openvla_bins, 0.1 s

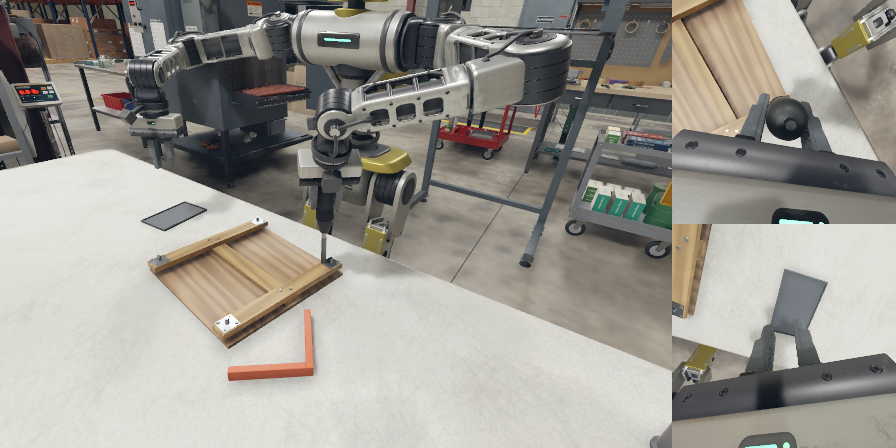R -433 -153 882, -4 87 48, -100 -4 -2, 24. L -23 -45 707, -11 60 79, 98 -5 17, 36. Base. Camera 481, 4 -87 -48

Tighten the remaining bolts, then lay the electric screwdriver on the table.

128 128 128 128 128 128 55 128 129 128 128 128 128 58 128 128 128
